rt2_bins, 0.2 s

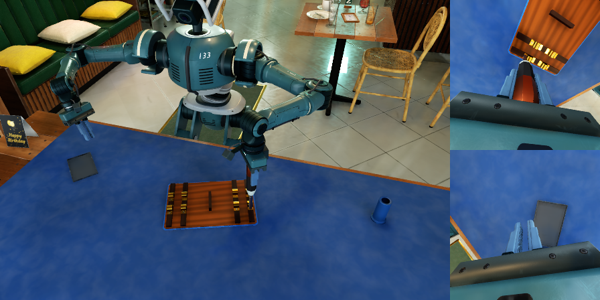R 411 -325 893, 12 32 -94, 94 -34 0, 12. L 479 342 923, 0 -1 -100, -82 -57 0, 31. Base. Camera 1201 518 1663, -72 -26 -64, -32 95 -3

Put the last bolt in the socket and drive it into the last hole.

0 128 128 128 128 128 128 228 128 128 127 128 128 128 255 128 128 128
